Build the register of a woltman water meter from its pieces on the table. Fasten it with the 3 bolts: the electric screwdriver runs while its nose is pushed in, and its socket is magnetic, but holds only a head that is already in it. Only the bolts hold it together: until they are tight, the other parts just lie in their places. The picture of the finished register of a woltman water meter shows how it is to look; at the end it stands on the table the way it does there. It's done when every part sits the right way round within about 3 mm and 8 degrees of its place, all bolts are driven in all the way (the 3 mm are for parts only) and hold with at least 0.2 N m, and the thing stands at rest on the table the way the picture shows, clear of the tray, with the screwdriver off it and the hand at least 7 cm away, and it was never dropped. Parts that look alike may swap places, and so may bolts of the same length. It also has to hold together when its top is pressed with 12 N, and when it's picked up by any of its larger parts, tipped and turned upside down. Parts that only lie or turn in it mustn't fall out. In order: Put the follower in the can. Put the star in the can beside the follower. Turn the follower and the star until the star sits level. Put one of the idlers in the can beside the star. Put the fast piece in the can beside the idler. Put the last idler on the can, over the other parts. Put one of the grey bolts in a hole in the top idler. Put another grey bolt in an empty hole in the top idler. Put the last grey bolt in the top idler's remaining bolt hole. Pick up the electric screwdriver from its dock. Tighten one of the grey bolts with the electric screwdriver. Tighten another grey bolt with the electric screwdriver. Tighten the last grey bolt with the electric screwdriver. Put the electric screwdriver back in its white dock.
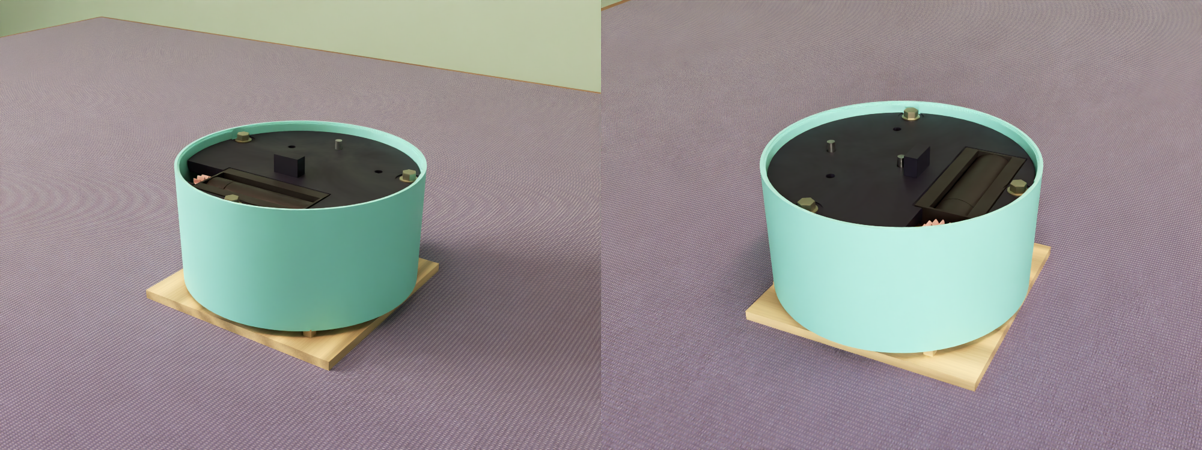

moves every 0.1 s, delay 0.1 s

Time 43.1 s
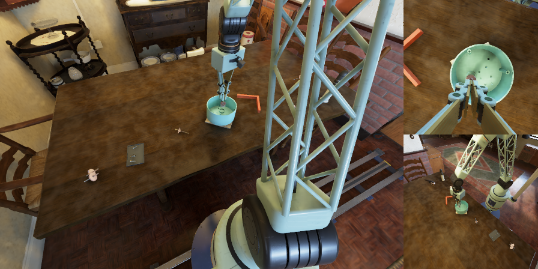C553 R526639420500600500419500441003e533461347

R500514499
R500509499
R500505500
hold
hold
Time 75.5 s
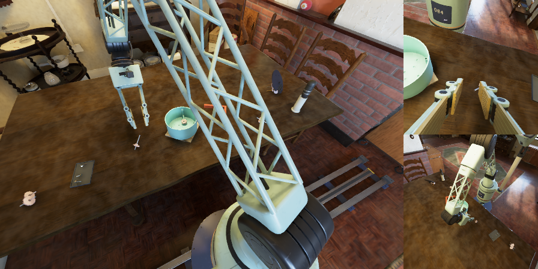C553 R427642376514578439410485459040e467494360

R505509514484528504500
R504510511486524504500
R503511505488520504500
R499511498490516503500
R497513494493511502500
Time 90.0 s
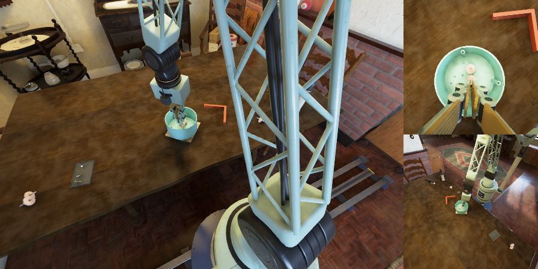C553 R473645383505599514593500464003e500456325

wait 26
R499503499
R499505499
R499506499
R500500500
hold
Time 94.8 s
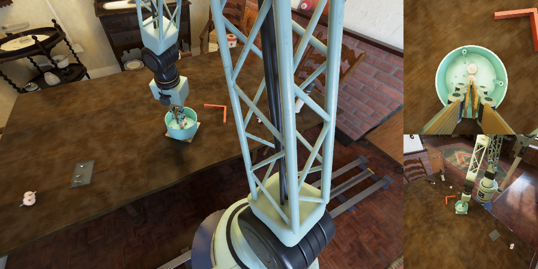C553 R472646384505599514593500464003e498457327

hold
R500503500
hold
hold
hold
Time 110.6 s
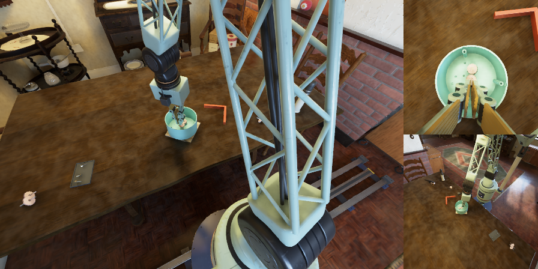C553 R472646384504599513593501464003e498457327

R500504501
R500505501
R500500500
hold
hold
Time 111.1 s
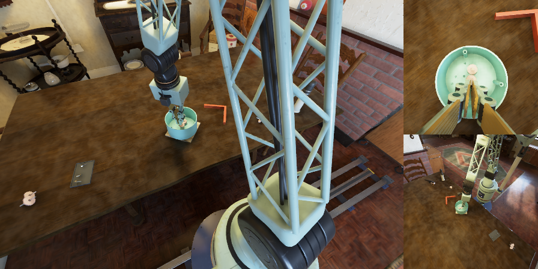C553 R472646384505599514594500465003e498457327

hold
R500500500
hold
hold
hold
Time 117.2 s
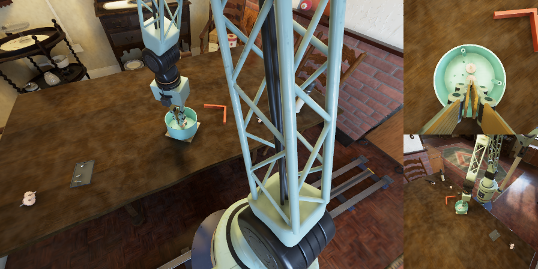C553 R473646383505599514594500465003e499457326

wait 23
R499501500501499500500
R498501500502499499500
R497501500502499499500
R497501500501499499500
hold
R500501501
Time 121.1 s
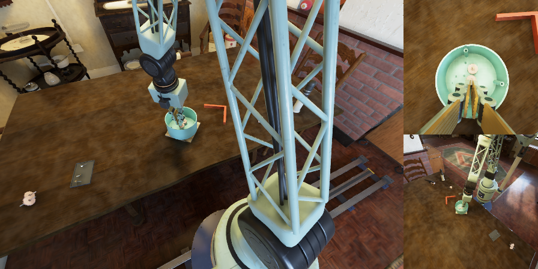C553 R471647383506598517594500467003e496457326

hold
R500502499
hold
hold
hold
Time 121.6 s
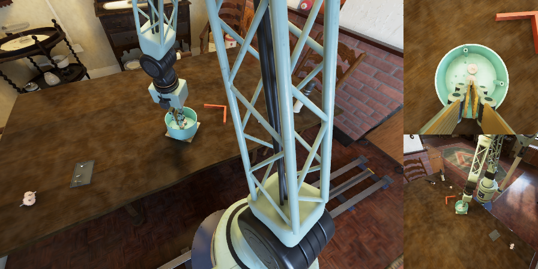C553 R472647383506598517594500467003e496457326

hold
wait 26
R500501501499500500500
R501500502497499500500
R501500503495499501500
R501499503494498502500
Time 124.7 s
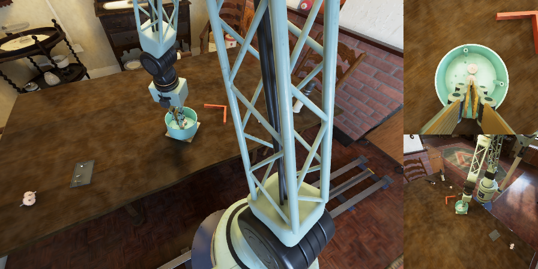C553 R472647383506599514595499468003e497457327

R501500503495498502500
R501500503496498502500
R501500503496498502500
R500500503496502502500
R500500503497506502500
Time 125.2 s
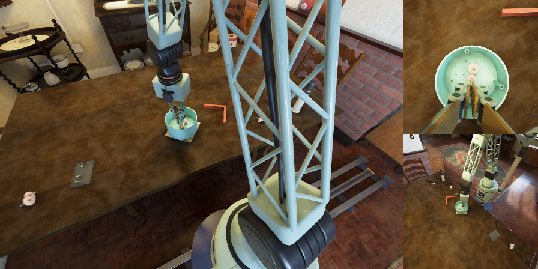C553 R472647384503600506596499471003e500458331

R500500503498507502500
R500500502498505501500
R500500501498500501500
R501500501499496501500
R501500501499496501500
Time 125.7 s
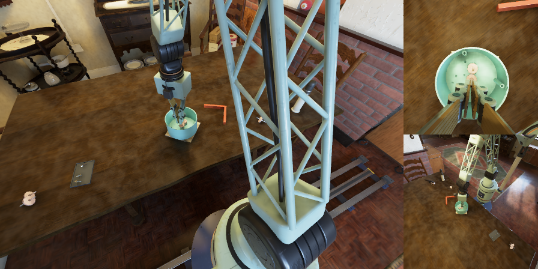C553 R472647385501600500593499464003e501459333

R500500501
hold
hold
hold
hold
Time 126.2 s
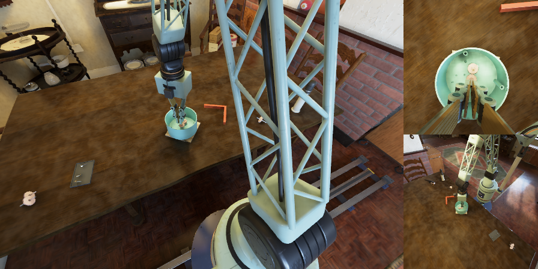C553 R472647386500600499594499467003e501460334

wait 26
R500500500502500500500
R500500498505501499500
R500500497506501499500
R499501497506501498500
R499501497506498497500
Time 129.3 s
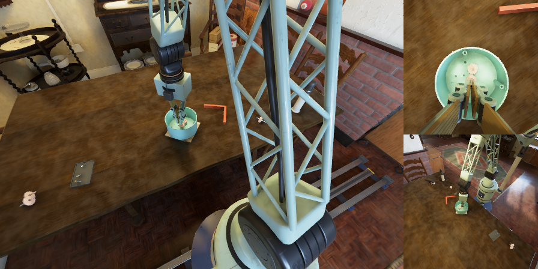C553 R472647385501600503594500466003e501458332

R499501496506494497500
R500500498502493498500
R501499501497495500500
R502500503495497501500
R501500502495498502500
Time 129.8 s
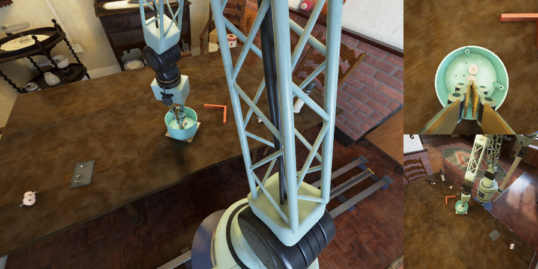C553 R472647384504599511596499473003e499457329

R501500502496501502500
R501500502497505502500
R500500502498507502500
R500500502498506501500
R500500502498501501500
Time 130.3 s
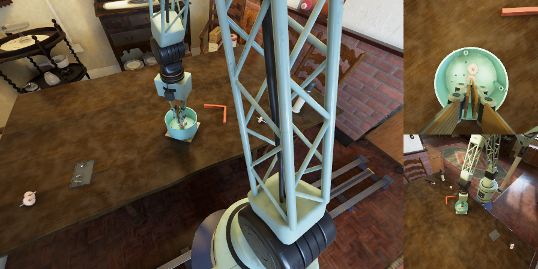C553 R473647385501600503595500469003e501458332

R501500502498497501500
R501500502499496501500
hold
R500500500500499500500
hold
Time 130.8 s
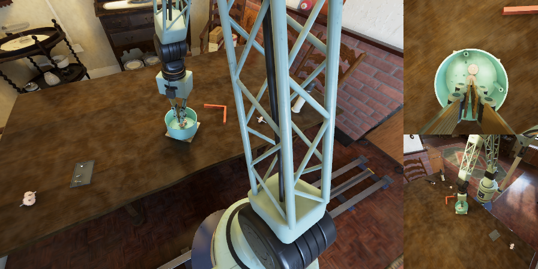C553 R473646386499600500596501471003e502459334

hold
hold
hold
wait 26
R499501499502501499500
R498501496507502497500
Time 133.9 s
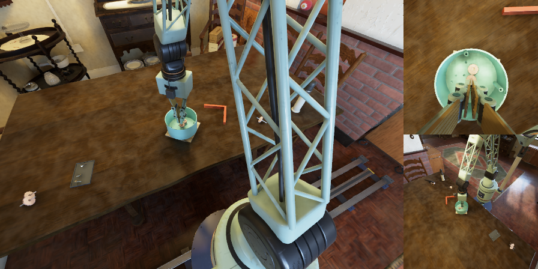C553 R473647386500600500596500471003e502459334

R497501495508508497500
R497501496507517499500
R498501498505523501500
R498501499504525502500
R497501500503530503500
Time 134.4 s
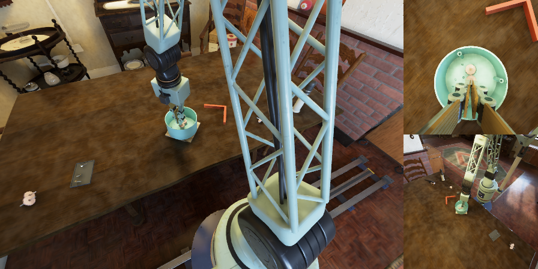C553 R472647385504599512585503447003e499458329

R497501501502536504500
R498501502502540506500
R499500502502540507500
R500500503501533506500
R501500503498516503500
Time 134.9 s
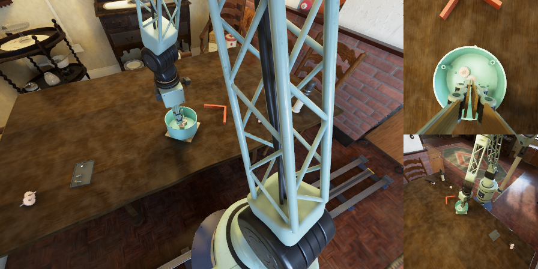C553 R471647385505599513532511406003e497458328

R501500503495502502500
R501500503495497502500
R500500503496498502500
R500500502498503502500
R500500502498506502500
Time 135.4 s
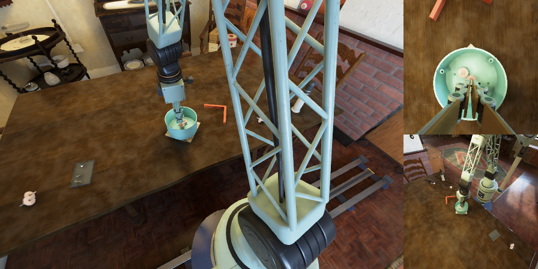C553 R471647386502600506526505404003e500459332

R501500502498506502500
R501500502498504501500
R502500502498500501500
R502500502498497501500
R501500501
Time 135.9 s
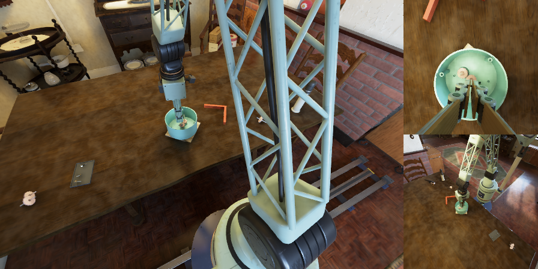C553 R472647387500600501520501402003e501459334

R500500500499498500500
hold
hold
hold
hold
hold
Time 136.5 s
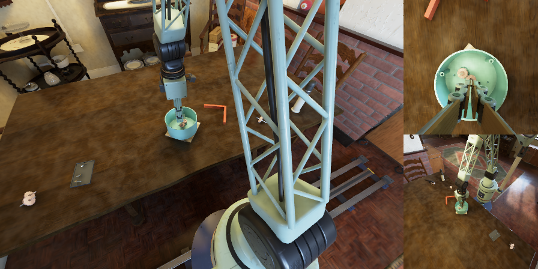C553 R472647387499600499522500402003e502460335

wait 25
R500500499502500499500
R499500498504499498500
R498500497505498498500
R498500497505499498500
R499500496506503498500
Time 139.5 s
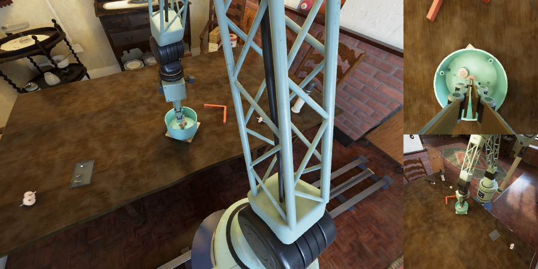C553 R472647386501600504524504403003e500459332

R498501496507507498500
R499501498504506499500
R500500502499501500500
R501500504495497501500
R501499504494496502500
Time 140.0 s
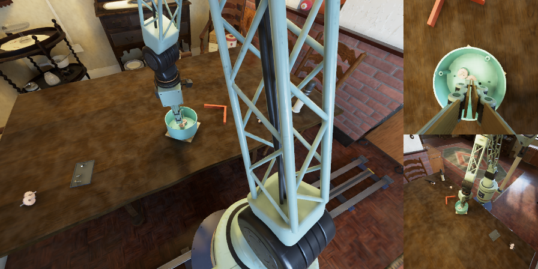C553 R471647385504599512517512402003e498458329

R501500503496500502500
R501500503498505502500
R500500502498507502500
R500500502498506501500
R501500502498502501500
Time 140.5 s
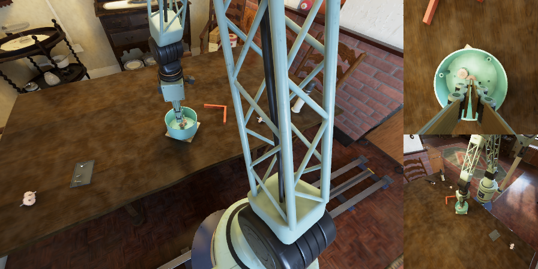C553 R471646387501600503514503401003e500459333

R501501502498498501500
R501500501499496501500
R500500501
R500500500500499500500
hold
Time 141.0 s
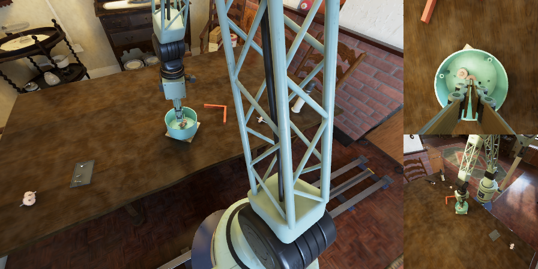C553 R472646387500600500516500401003e501460335

hold
hold
hold
hold
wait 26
R500500499502501500500
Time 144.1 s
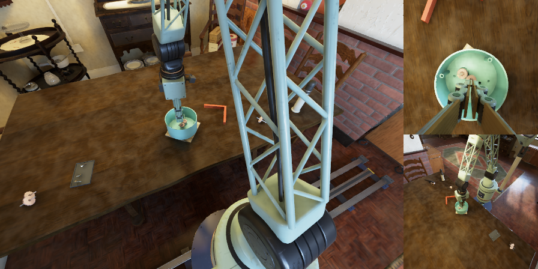C553 R472647387500600500516500401003e501460335

R499500497506502498500
R499500495509502496500
R499500495509501495500
R498500496508500497500
R497500497505500498500
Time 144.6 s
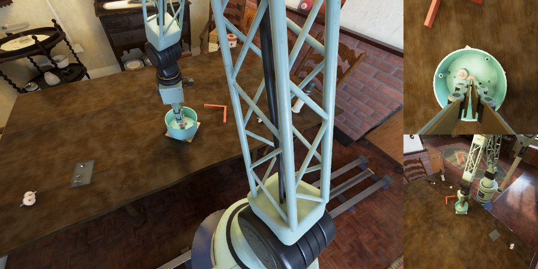C553 R472647386503600509514509401003e499458330

R498500498502500499514
R499501499500500500510
R500500500500500500500
hold
R500501499501494498500
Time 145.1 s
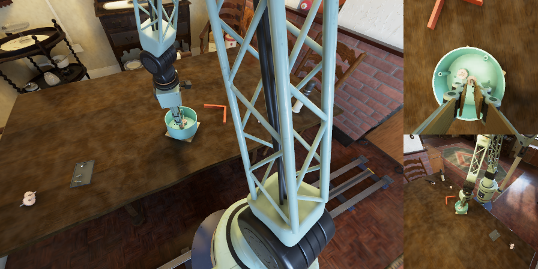C553 R471647385506599516514515402016e497458327

R500503497502481495500
R499505495503470492500
R500504495503465491500
R500502496500461490500
R502500497498460490500
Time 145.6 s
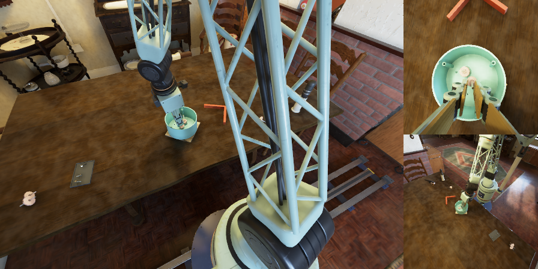C553 R471648384508597522552514416016e494458326

R502500498497460490500
R503500499496462491500
R503500504495476496500
R503500508494492500500
R504499512493500502500
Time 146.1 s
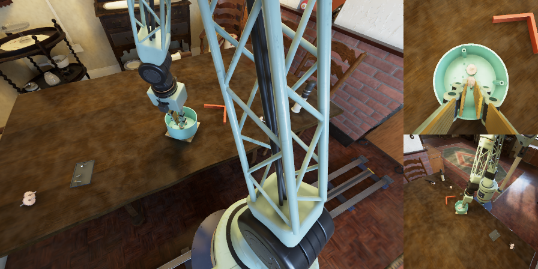C553 R472648383509597522593500464016e494458326

R504499513493501503500
R504499514492500503500
R505500514491500503500
R506500514491500504500
R504500511494499503500
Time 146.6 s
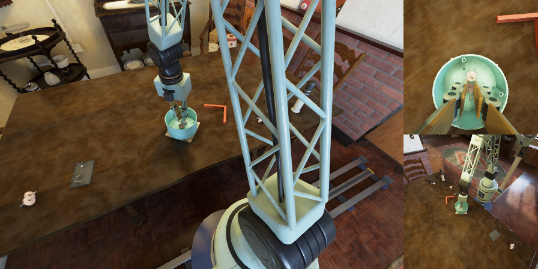C553 R474648390504600507594498466016e500460334

R502500507497499502484
R500501502499500501500
R501500501
R500500500500500500500
R500500500500501500500
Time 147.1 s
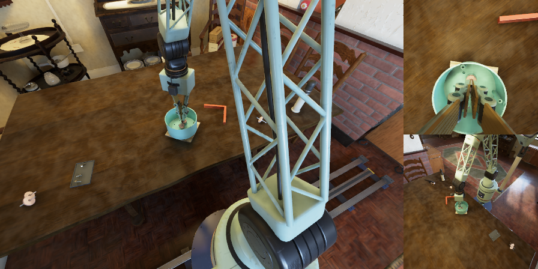C553 R475648393500600500594500467004e503461339

R499500500500505500500
R499500499500511500500
R499500500500519500500
R498500501500525500500
R498500501500529500500
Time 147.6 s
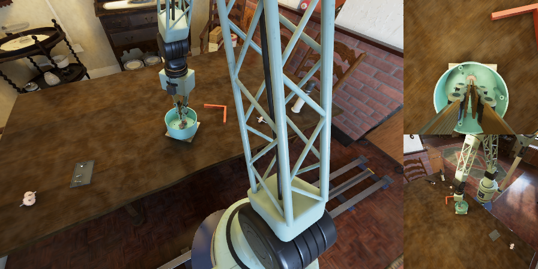C553 R475648393500600500590500456003e502461339

R499500501500530500500
R500500501500529501500
R500500502500527501500
R500500501500521500500
R499500500500514500500
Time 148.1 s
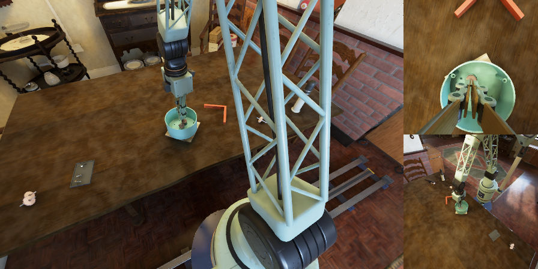C553 R474648393500600500554500416003e502462339

R499500500500507500500
R500499500500502500514
R500499500500500500510
R500500500500500500500
hold
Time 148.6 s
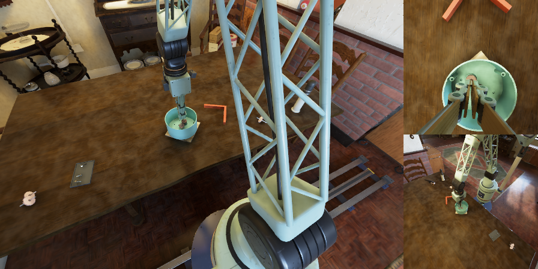C553 R474648394500600500538500408003e502462339

hold
R500500499500496500500
R501500499500490500500
R501500499500483500500
R501500499500477500500
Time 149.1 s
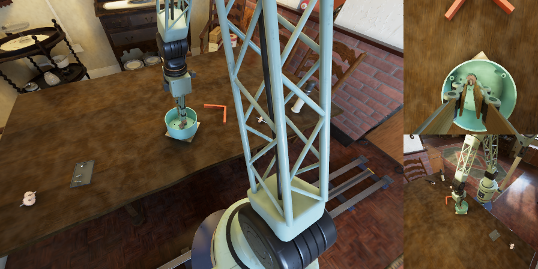C553 R474648393500600500544500410016e502462339

R501500499500472500500
R501499499500470499500
R501499499500470499500
R502500498500471500500
R502500498501477500500
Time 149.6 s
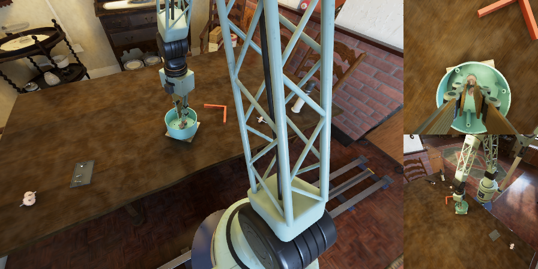C553 R475648393501600500579499439016e502461338

R500500496503484499500
R497500491506492497500
R495500486509497496500
R494500485510500496500
R494501486508501497500
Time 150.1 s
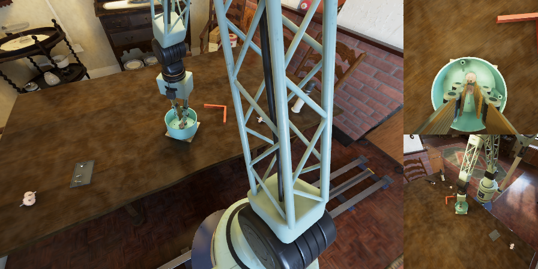C553 R475648390503600506594499467016e500459333

R495502488507501497500
R496501490506500497500
R496500491505500498500
R497500494504512502500
R497500498504529506500
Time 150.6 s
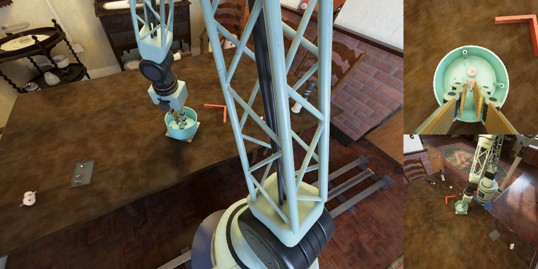C553 R472648384509597521594499466016e494458326

R498500501503539509500
R498500501503542510500
R498500502503542510500
R498500502503541510500
R499500502503537509500
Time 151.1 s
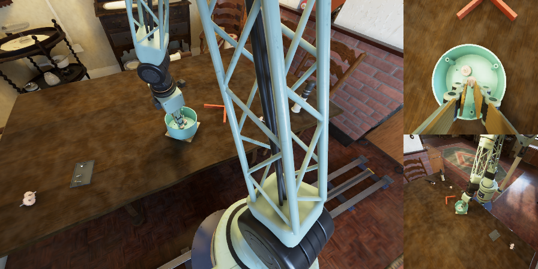C553 R471648384509597523552515416016e493458326

R500500501502522505500
hold
R500500500500500500500
R500500500500500500500
R500500500
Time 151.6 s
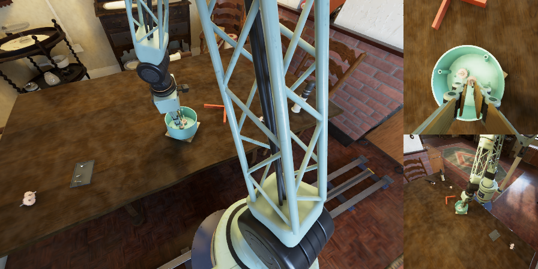C553 R470648384509597523519521404016e493458326

hold
hold
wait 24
R500500499501500501500
R500500498502500503500
R500500498
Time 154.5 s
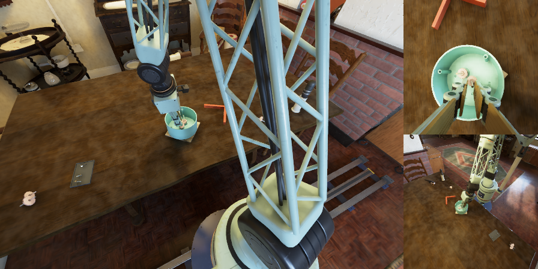C553 R470648384508597523519522404016e493458326

hold
hold
R500500499500500500484
hold
hold
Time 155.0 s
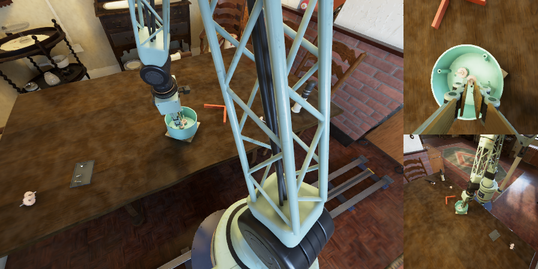C553 R470648383506597524518523404007e494458325

hold
hold
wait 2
R501500502498500500500
R501500503495500501500
R501499504493500501500
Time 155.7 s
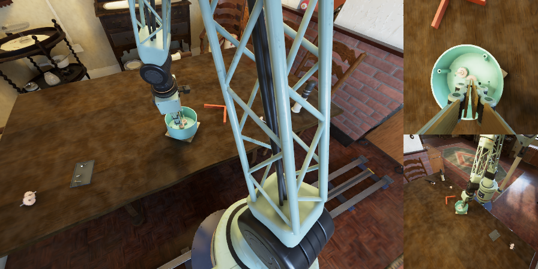C553 R470648384506597522518521404003e494458325

R501499504493500501500
R501499505493500502500
R501499505493500502500
R500499504494499502500
R500499503496499502500
